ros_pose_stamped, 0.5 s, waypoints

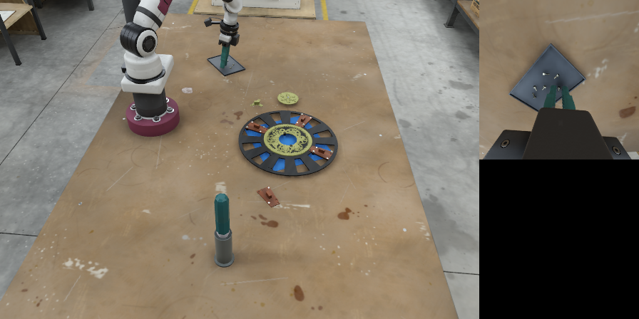R 189 356 783, -16 4 -99, -26 -97 0, 11. Camera 385 -996 1563, -7 72 -69, 100 10 0
pose: {position: {x: 0.1893, y: 0.3565, z: 0.7831}, orientation: {x: -0.988, y: 0.129, z: 0.082, w: 0.011}}
gripper: {position: 0.0113}

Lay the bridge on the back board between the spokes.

pose: {position: {x: 0.2346, y: 0.3839, z: 0.8323}, orientation: {x: -0.999, y: 0.045, z: 0.000, w: -0.003}}
gripper: {position: 0.0177}
